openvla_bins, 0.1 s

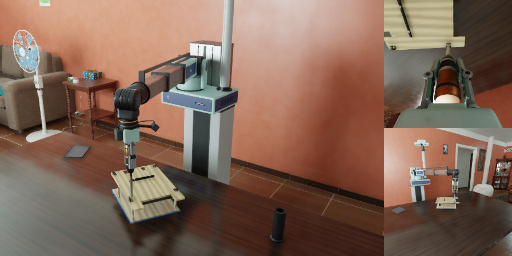R -216 119 1274, -2 94 34, 44 32 -84, 34. Base. Camera 792, 3 -94 -35

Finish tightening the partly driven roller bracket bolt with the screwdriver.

128 130 128 128 128 128 0 128 128 128
